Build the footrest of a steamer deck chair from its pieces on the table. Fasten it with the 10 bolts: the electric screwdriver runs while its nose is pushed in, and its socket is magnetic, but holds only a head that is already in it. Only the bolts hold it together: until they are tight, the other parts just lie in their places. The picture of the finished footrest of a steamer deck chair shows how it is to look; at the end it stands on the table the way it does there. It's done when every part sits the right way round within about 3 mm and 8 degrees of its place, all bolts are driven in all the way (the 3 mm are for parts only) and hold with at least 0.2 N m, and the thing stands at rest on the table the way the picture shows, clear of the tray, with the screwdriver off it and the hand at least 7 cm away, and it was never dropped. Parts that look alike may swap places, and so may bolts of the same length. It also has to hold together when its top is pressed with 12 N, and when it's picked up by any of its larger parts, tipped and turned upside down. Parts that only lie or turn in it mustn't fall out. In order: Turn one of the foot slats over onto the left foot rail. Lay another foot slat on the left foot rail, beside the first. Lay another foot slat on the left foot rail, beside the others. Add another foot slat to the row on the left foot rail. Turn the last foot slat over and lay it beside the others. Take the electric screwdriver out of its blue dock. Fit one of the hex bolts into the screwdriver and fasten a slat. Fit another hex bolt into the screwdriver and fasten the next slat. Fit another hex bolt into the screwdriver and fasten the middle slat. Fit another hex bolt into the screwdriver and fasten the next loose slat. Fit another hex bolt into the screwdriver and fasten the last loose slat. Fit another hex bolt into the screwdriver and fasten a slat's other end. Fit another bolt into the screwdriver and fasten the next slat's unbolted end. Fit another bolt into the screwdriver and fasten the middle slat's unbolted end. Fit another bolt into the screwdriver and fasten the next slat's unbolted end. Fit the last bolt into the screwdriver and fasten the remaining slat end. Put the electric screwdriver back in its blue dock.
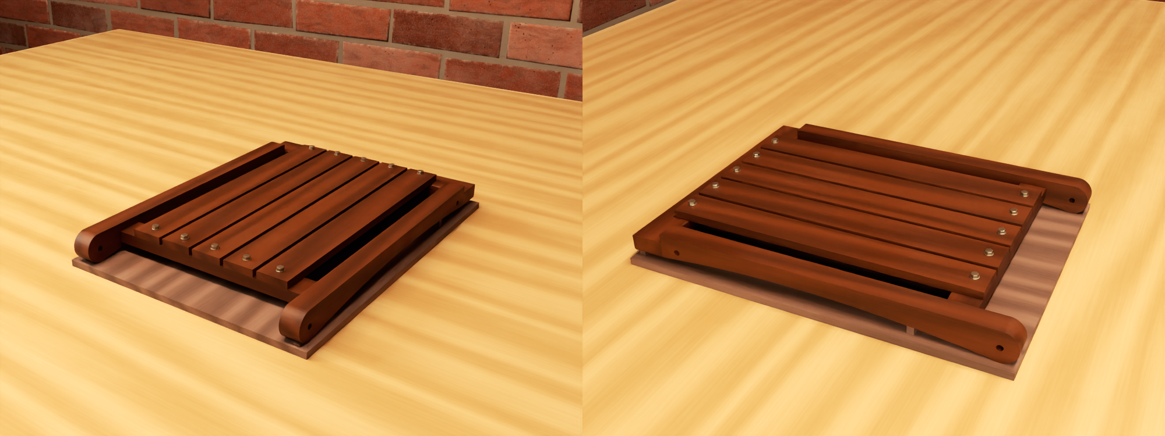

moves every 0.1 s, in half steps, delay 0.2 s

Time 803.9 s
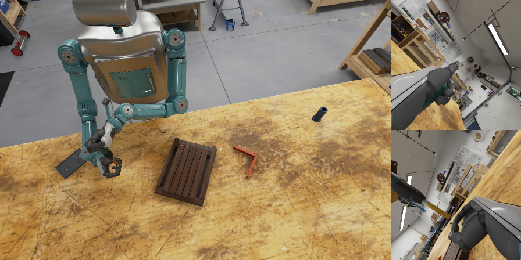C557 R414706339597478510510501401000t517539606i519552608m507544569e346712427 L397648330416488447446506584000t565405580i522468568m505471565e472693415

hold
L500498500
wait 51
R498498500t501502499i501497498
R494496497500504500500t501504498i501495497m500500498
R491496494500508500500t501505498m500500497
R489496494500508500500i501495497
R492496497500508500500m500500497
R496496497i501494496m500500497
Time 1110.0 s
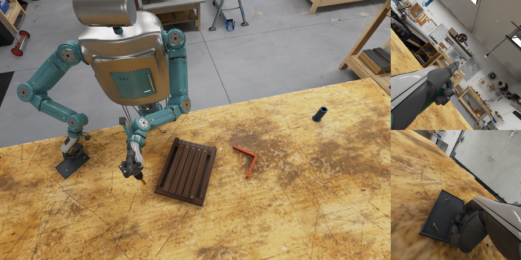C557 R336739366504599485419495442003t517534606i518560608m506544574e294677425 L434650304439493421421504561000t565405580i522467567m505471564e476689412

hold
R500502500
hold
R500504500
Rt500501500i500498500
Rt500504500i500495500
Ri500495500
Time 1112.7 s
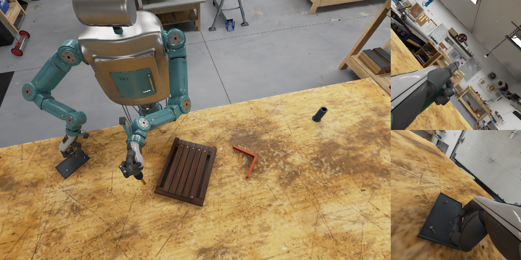C557 R336735367504599485419495441000t518539606i519552608m507544569e294681429 L434650304439493421421504561000t565405580i522467567m505471564e476689412

hold
hold
hold
hold
hold
hold
hold
hold
Rm500500501
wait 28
R500498500 L498498502
R502494500 L495496503500502500500
R505486497498500498500 L489492506500506500500
R511478494495498493500 L482488511500510500500
R520470491492496489500 L477482516500512500500
R529466486488496484500 L472482520502514500500e517494497
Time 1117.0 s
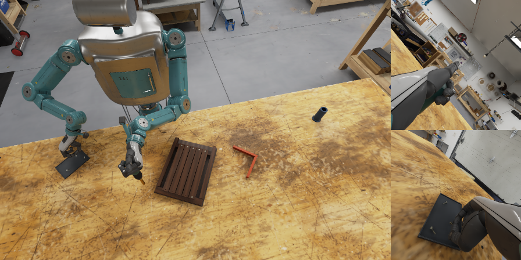C557 R337733366506599484419495441000t518539606i519552608m507544570e294681429 L432649305437492423422504563000t565405580i522467567m505471564e476689412

R535462482485494479500 L470480523502516500500
R542460479484492477500 L470482523502518502500
R546462477482492475500 L468480523500518502500
R551464476480492472500 L468480523500518500500
R549466476478492472500 L468480523500518500500e517488493
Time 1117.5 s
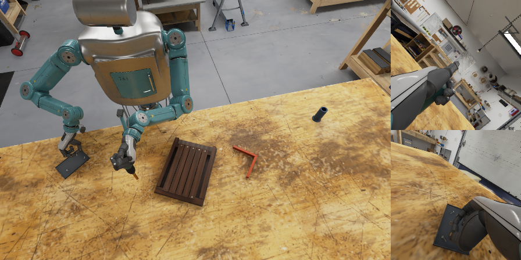C557 R347723361523593473422501437000t518539606i519552608m507544570e293679429 L424645311427491432432502573000t565405580i522467567m505471564e479688411

R548466478478492472500 L468482523500516500500
R548466480478492472500e502504502 L468482521500516500500
R550468480478492472500 L468482523500518498500
R550468482476494472500 L470482523500518498500
R549472484476494472500 L470482523500516500500e513482492
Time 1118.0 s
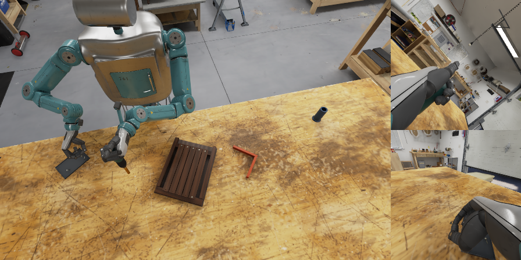C557 R361713354547578458428507431000t518539606i519551608m507544570e294681429 L415640318418490444444502583000t565405580i522467567m505471564e482685409

R547472483478494472500 L468480523500516500500
R545474483478494474500 L468480523500518498500
R545474485478494474500 L468484523500518498500
R547474487476494474500e521530508 L470480523500518498500
R547476487476494474500 L468480523500518498500
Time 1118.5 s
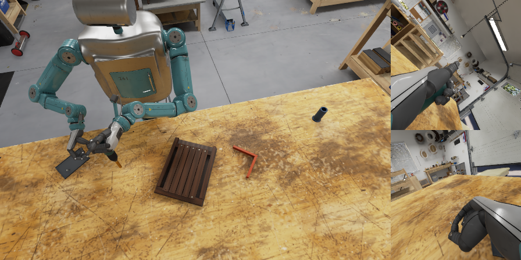C557 R374705349566554448434509425000t518539606i519551608m507544570e299689432 L406635325410489458457503590000t565405580i522467567m505471564e484681407

R549476486476494474500 L470480523500516498500
R549474486476494474500 L470482523500516498500
R547476487476494474500 L467482525501518496500
R546480489476494476500 L467482525501518496500e510470487
R546478491476494476500 L470482523501516496500
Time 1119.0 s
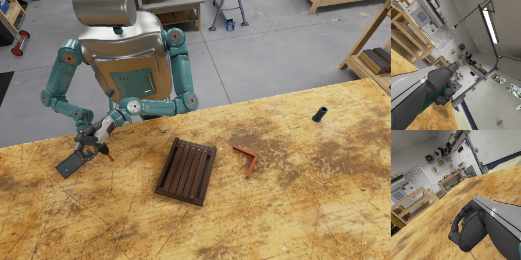C557 R387697345579525443440507420000t518539606i519551608m507544570e309699434 L398631331404490472472503596000t565405580i522467567m505471564e485676404

R544478491476494476500e574550530 L470482523498516498500e508470487
R544478491476494476500 L470484523498516498500
R542478493477496478500e597548538 L474488520501514496500
R537476494481496481500e597540536 L479492517501512496500
R527478496484498485500 L486498512500508498500
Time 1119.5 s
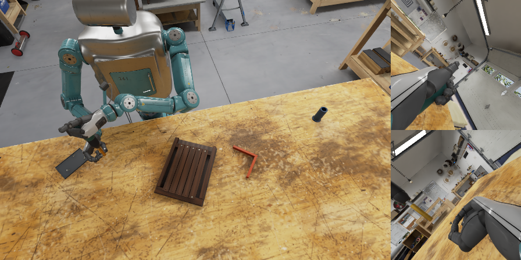C557 R400690342584494446446501416000t518539606i519551608m507544570e329711441 L389627338401491487486504599000t565405580i522467567m505471564e486669401

R519480497489498490500e558516516 L493502507500504498500
R511484498495498493500 L495504505
R504488499497500495500
R502492500 L500500500
hold
